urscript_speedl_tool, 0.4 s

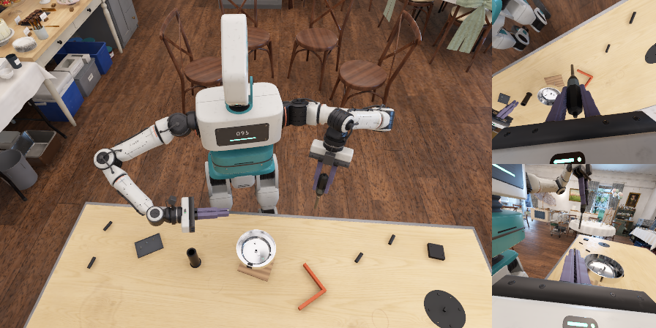R -109 1017 596, 98 14 13, 13 0 -99, 2. L 234 878 608, -12 95 -28, 92 0 -39, 30. Base. Camera 2026, -2 77 63, 100 3 0

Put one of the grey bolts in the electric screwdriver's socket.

speedl(in_tool([0.000, 0.000, 0.000, 0.00, 0.00, 0.00]), a=5) # right
rq_move(245) # right
speedl(in_tool([-0.062, -0.153, 0.018, 0.00, 0.00, 0.00]), a=5) # left
rq_move(255) # left
set_base([0.000, 0.000, 0.000])
